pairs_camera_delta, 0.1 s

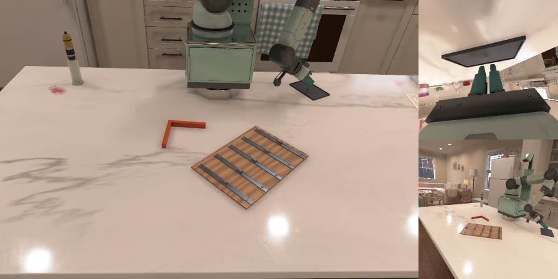R 418 -244 1301, 67 31 68, -44 -57 69, 12. Camera 649, 4 -78 -62

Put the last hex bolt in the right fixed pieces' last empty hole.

position x=+1 y=+4 z=+3
